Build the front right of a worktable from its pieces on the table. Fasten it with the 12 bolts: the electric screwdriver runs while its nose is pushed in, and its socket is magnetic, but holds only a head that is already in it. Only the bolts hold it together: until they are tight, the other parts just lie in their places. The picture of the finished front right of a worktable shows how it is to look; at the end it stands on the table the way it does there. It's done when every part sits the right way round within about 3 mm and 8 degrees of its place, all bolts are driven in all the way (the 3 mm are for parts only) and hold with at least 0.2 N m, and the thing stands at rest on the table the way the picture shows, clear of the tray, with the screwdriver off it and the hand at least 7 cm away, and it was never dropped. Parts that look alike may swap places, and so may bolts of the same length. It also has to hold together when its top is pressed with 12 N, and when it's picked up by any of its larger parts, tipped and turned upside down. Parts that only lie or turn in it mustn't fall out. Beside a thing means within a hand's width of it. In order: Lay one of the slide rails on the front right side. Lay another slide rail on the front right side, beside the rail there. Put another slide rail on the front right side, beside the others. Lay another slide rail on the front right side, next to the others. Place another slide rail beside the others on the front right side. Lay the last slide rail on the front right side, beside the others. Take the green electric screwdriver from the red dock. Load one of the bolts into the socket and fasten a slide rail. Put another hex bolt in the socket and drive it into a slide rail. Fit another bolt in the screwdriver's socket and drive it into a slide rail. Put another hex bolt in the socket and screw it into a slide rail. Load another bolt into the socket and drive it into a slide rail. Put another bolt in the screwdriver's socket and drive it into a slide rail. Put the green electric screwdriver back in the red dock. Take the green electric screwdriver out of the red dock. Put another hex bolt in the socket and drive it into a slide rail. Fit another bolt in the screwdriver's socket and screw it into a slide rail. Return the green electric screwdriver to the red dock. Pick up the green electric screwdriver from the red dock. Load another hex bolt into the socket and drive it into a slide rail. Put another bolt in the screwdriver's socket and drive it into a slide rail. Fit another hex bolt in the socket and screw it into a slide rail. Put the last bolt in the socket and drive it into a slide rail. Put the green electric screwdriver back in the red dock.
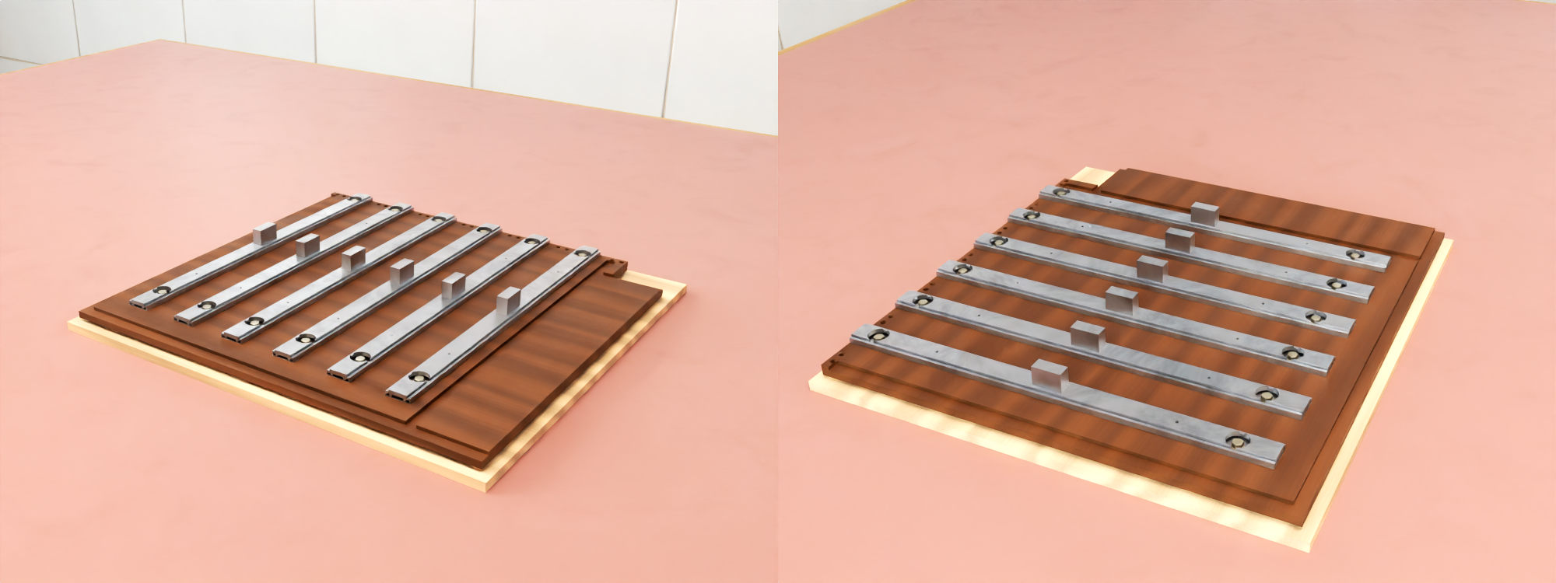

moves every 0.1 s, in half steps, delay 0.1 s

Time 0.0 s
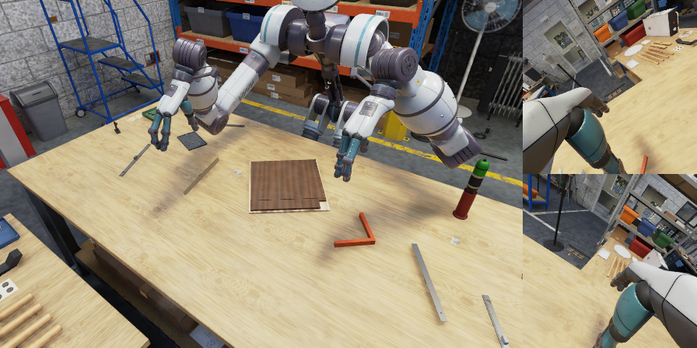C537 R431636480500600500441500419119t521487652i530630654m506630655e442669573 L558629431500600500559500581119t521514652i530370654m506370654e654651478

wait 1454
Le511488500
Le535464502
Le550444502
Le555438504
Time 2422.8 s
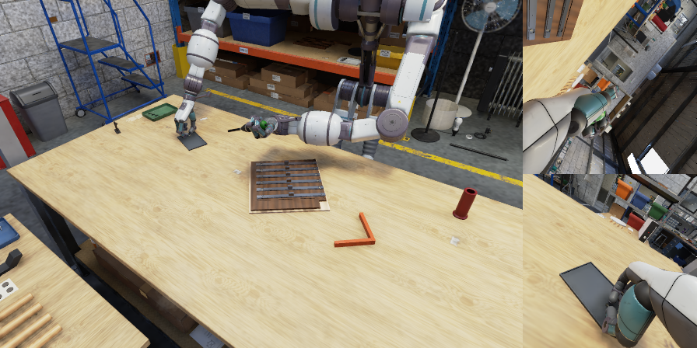C537 R404711611505600496443499418001t524543633i527574636m509554593e454570696 L489639526458413473534458584000t585383598i531441602m507449591e622661533

R500510502
R498510502
R500500500
hold
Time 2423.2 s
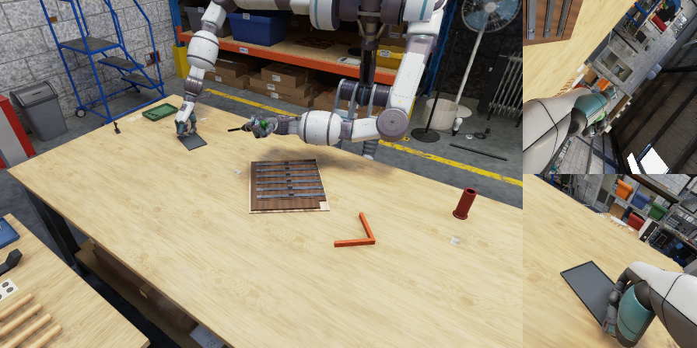C537 R404713611505600495443499418000t524543633i527573635m509554593e454572696 L489639526458413474534458584000t585383598i531441602m507449591e622661533

Ri499500501
hold
hold
R500500502
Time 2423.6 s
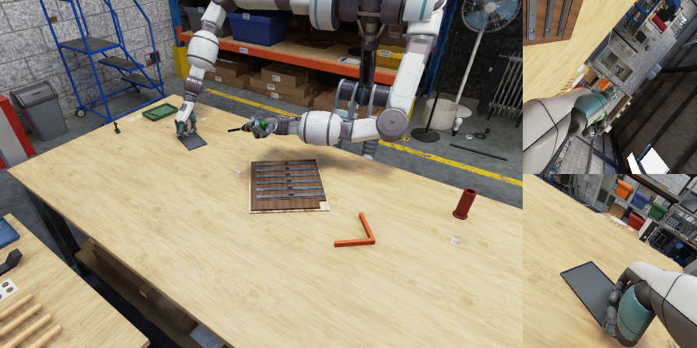C537 R404712611505600495443499418001t524543633i527573636m509554593e454572696 L489639526458413474534458584000t585383598i531441602m507449591e622661533

hold
Ri500501500
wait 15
Ri499500500
hold
hold
hold
hold
hold
hold
hold
hold
hold
Rt500501500
hold
hold
R500500500500498500500
R498500500t500499500
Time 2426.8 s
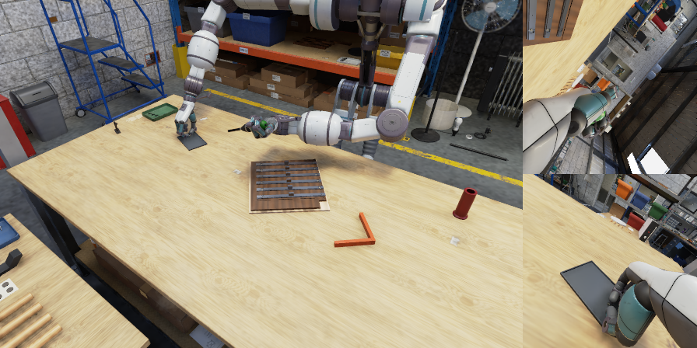C537 R404712611505600495443499418000t524543633i527574635m509554593e454571696 L489639526458413474534458584000t585383598i531441602m507449591e622661533

hold
R500500500i500499500
hold
Ri500500501
Ri500501500
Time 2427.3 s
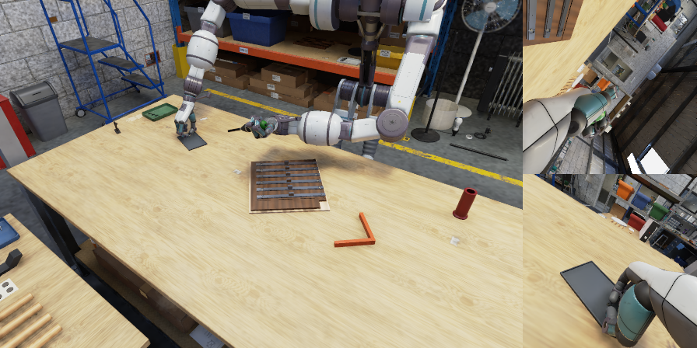C537 R404712611505600495444499417000t524543633i527573635m509554593e454571695 L489639526458413474534458584000t585383598i531441602m507449591e622661533

hold
Rt500502500i500498500
Rt500505500i500495500
hold
Rt500504500i501495500
Rt500504500i501495500
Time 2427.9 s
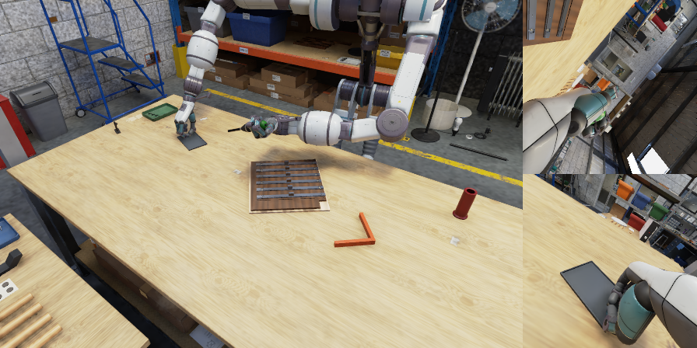C537 R404712611505600495444499417000t524547633i527569635m509554593e454571695 L489639526458413474534458584000t585383598i531441602m507449591e622661533

R500502500
Rt500499500i500499500
R500504502t500502499i500498499m500500498
Ri500497499m500499496
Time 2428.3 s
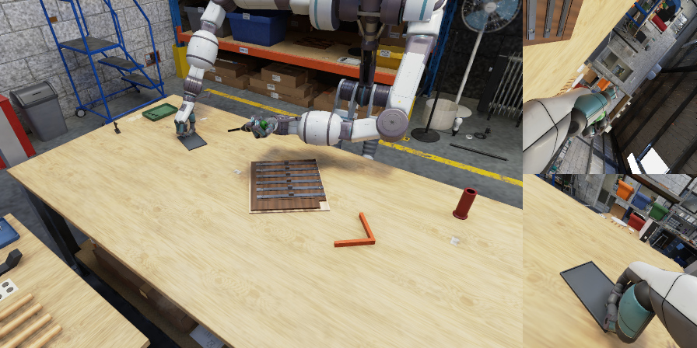C537 R403712611505600495444499417000t524548633i528566635m509554593e454571695 L489639526458413474534458584000t585383598i531441602m507449591e622661533

hold
Rm500500496
R500502502m500500496
hold
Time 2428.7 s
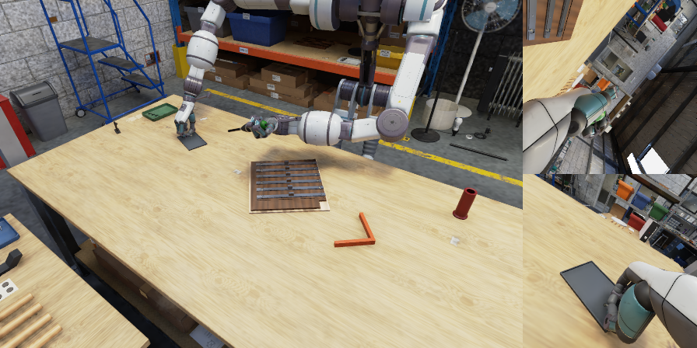C537 R403713611505600495444499417000t524549633i528565635m509554588e454571695 L489639526458413474534458584000t585383598i531441602m507449591e622661533

Rm500500497
Rm500501498
Rm500501498
hold
hold
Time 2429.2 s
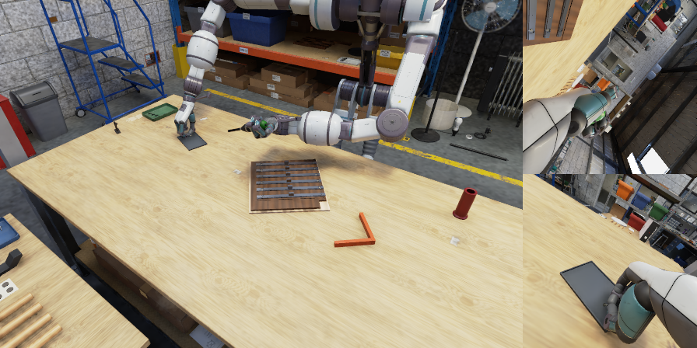C537 R403713611505600495444499417000t524549633i528565635m509554584e454571695 L489639526458413474534458584000t585383598i531441602m507449591e622661533

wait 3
R500496502
R498488502
R498482500t501503499
R500480502
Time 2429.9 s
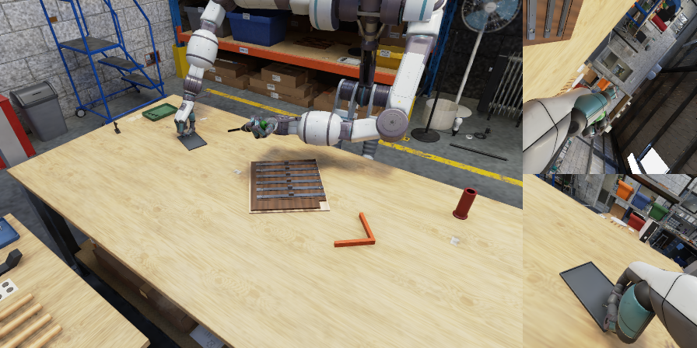C537 R403711611505600495444499417000t524549633i528565635m509554584e454570695 L489639526458413474534458584000t585383598i531441602m507449591e622661533

R500486502
hold
hold
hold
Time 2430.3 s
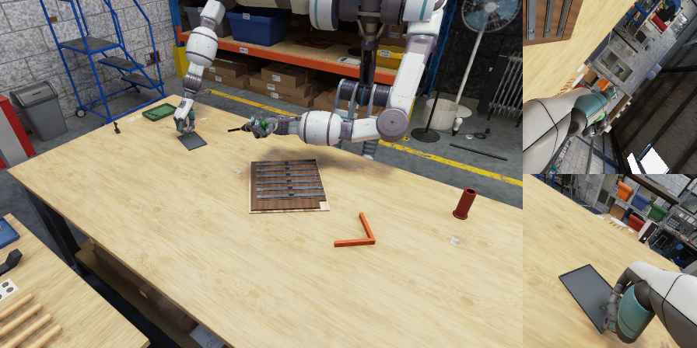C537 R403709612505600495444499417000t524549633i528565635m509554584e454567695 L489639526458413474534458584000t585383598i531441602m507449591e622661533

hold
hold
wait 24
R502500502
R503500503t500500499i500500499m500500502
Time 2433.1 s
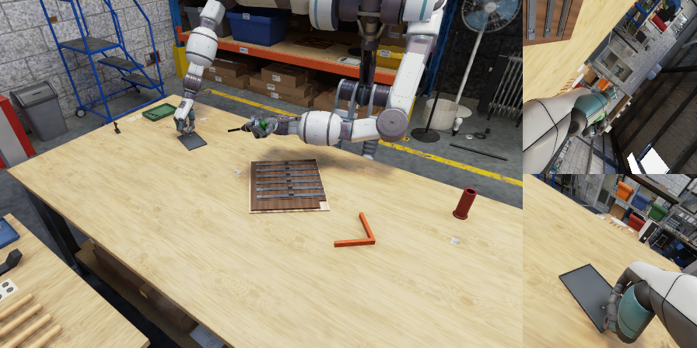C537 R403709612505600495444499417000t524549633i528565635m509554584e454567694 L489639526458413474534458584000t585383598i531441602m507449591e622661533

R505500505t500497500i499505500m500500506
Rt500494500i499508500m500500506
Ri499507500m499501505
Rm499500503
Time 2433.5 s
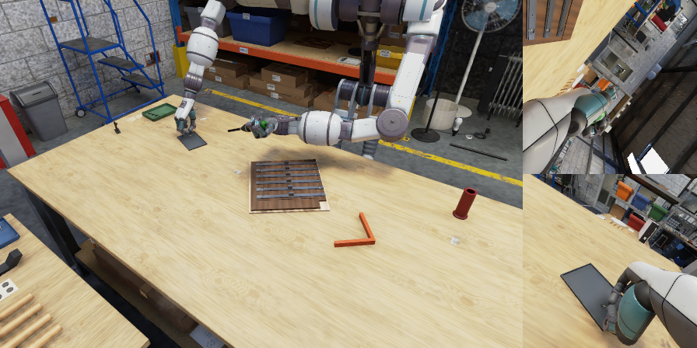C537 R404709612505600495444499417000t524545633i527571635m509554590e454567696 L489639526458413474534458584000t585383598i531441602m507449591e622661533

Ri500502500m500500502
Rm500500502
hold
Rm500500501
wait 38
R500500500500498500500
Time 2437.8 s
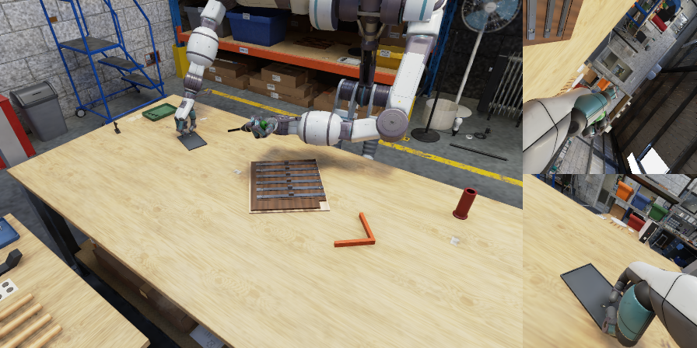C537 R404709612505600495444499417001t524543633i527574635m509555593e454567696 L489639526458413474534458584000t585383598i531441602m507449591e622661533

R502500498500494500500
R503502497498492500500
R507504496500490500500
R505504497500488500500
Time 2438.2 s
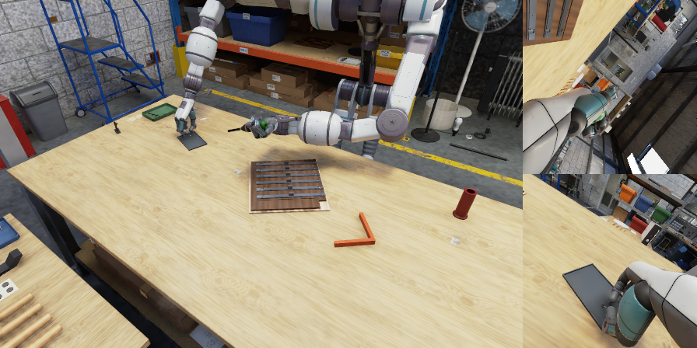C537 R404709612505600495447499415001t524543633i527574635m509555593e453565693 L489639526458413473534458584000t585383598i531441602m507449591e622661533

R503502495500488500500
R503504497500490498500
R503504497500492498500
R503506497500492500500
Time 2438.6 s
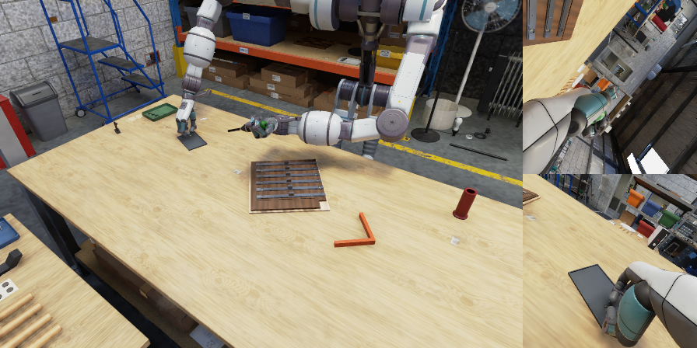C537 R405710611506600496455499411001t524543633i527574635m509555593e451562686 L489639526458413473534458584000t585383598i531441602m507449591e622661533

R502506498500492500500
R502508500
R502508500500498500500
R500510500
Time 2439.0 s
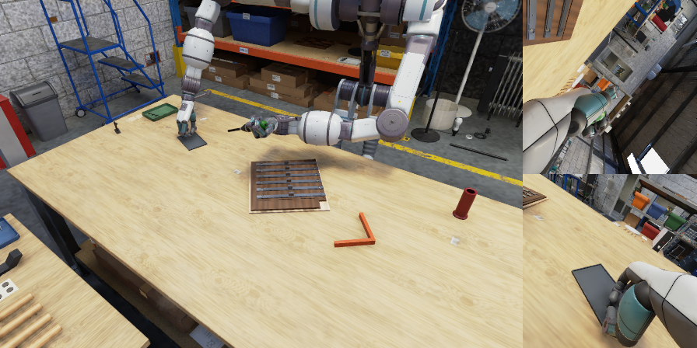C537 R406712610506600496459499409001t524543633i527574635m509555593e450562681 L489639526458413473534458584000t585383598i531441602m507449591e622661533

R500510500
R500508502
R500500502
Rt500499501
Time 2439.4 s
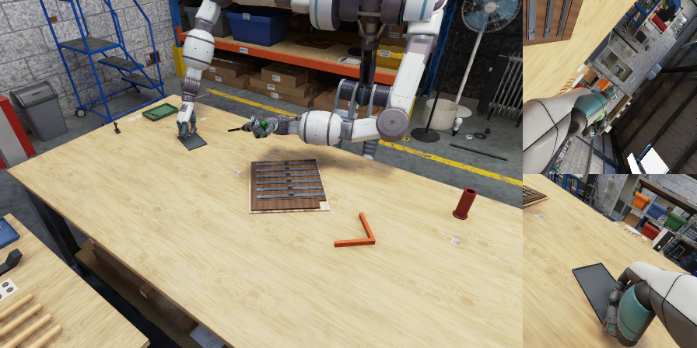C537 R406713610506600496459499409000t524544633i527573635m509555593e450563681 L489639526458413474534458584000t585383598i531441602m507449591e622661533

R500500500
hold
hold
Ri499500501
hold
hold
hold
hold
hold
hold
hold
Ri499501500
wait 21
R500500502
R498500502
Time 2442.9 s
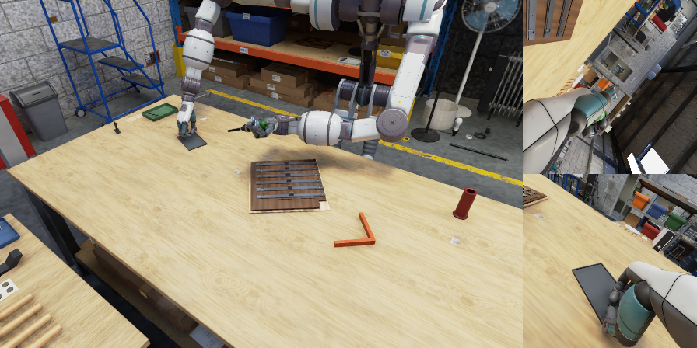C537 R406712610506600496459499409001t524543633i527574635m509555593e450563681 L489639526458413474534458584000t585383598i531441602m507449591e622661533

R498500502
hold
hold
Ri500500501
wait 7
Ri499500500
hold
hold
hold
hold
hold
Ri500500499
hold
hold
hold
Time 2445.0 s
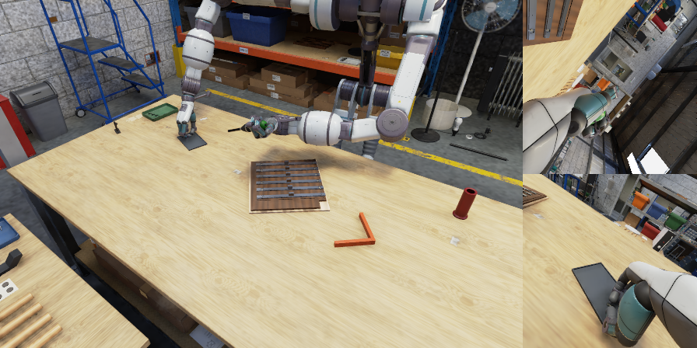C537 R405712611506600496459499409001t524543633i527573636m509555593e450563681 L489639526458413474534458584000t585383598i531441602m507449591e622661533

hold
Ri500500501
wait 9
Rt500504500i500496500
R500502500t500505500i500495500
Ri501495500
Rt500504500i501495500
R500502502t500503500
